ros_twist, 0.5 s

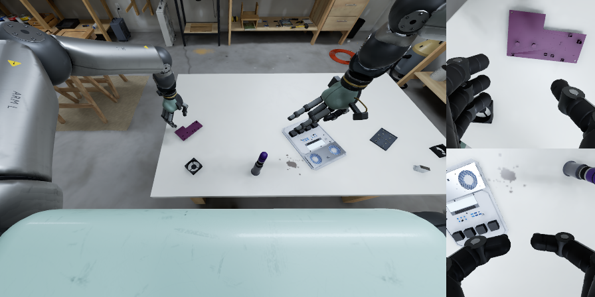R 459 -336 357, 0 0 -100, -18 98 0, 18, tips 0 -19 129, 23 99 132, 0 17 130, -23 103 129. L 635 228 171, 2 4 -100, 74 -67 -1, 63, tips 0 41 145, 23 -40 146, 0 -40 147, -23 -39 147. Base. Head 0 60. Camera 122 -1 756, 50 0 -87, 0 -100 0

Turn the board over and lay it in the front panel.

right_twist: {linear: {x: 0.000, y: 0.000, z: 0.000}, angular: {x: 0.00, y: 0.00, z: 0.00}}
right_gripper: {position: 0.018}
right_thumb: {thumb_x: 0.000, thumb_y: 0.000, thumb_z: 0.000}
right_index: {index_x: 0.000, index_y: 0.000, index_z: 0.000}
right_middle: {middle_x: 0.000, middle_y: 0.000, middle_z: 0.000}
right_ring: {ring_x: 0.000, ring_y: 0.000, ring_z: 0.000}
left_twist: {linear: {x: -0.003, y: 0.001, z: -0.078}, angular: {x: 0.00, y: 0.00, z: 0.00}}
left_gripper: {position: 0.064}
left_thumb: {thumb_x: 0.000, thumb_y: 0.000, thumb_z: 0.000}
left_index: {index_x: 0.000, index_y: 0.000, index_z: 0.000}
left_middle: {middle_x: 0.000, middle_y: 0.000, middle_z: 0.000}
left_ring: {ring_x: 0.000, ring_y: 0.000, ring_z: 0.000}
cmd_vel: {linear: {x: 0.000, y: 0.000}, angular: {z: 0.000}}
head: {pan: 0.00, tilt: 0.00}
